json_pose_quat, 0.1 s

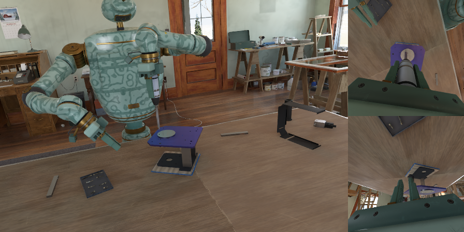R 566 -115 150, 16 63 -76, -99 7 -16, 15. L 496 59 305, 0 0 -100, -76 65 0, 36. Base. Camera 1406 -94 537, -91 22 -34, 27 96 -9
{"right": {"position": [0.566, -0.115, 0.150], "rotation": [0.297, -0.659, 0.668, 0.176], "gripper": 0.015}, "left": {"position": [0.496, 0.059, 0.305], "rotation": [0.000, 0.421, -0.907, 0.000], "gripper": 0.036}, "base": [0.000, 0.000, 0.000]}

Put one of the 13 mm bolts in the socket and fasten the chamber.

{"right": {"position": [0.580, -0.158, 0.125], "rotation": [0.206, -0.710, 0.664, 0.115]}, "left": {"position": [0.496, 0.059, 0.306], "gripper": 0.026}}
